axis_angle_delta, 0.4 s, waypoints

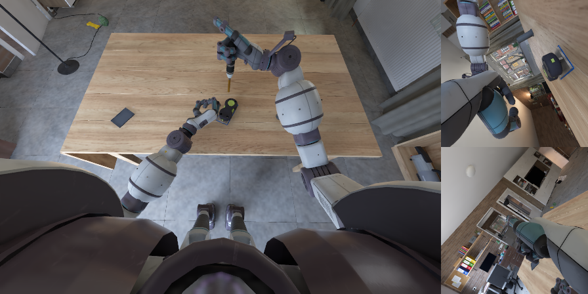R 556 52 1158, -57 82 3, 82 57 1, 0, tips 85 116 98, 32 46 78, 7 44 72. L 574 94 932, 99 11 -4, -11 97 -21, 0, tips 25 -43 133, 27 -73 135, 9 -54 93. Base. Camera 111 3 1502, 36 2 -93, 6 -100 0

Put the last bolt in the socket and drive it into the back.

right position: -0.1 -9.5 0.0; rotation: 0.10 -0.14 0.98 0.5; thumb: -0.2 0.2 0.0; index: 0.0 0.2 -0.3; middle: 0.0 0.4 -0.3
left position: 0.0 0.0 0.0; rotation: -0.12 -0.24 0.96 0.1; gripper: 0.1; thumb: 0.0 0.0 0.0; index: 0.0 -0.1 0.0; middle: 0.0 0.0 0.0
base: 0.1 0.0 0.0
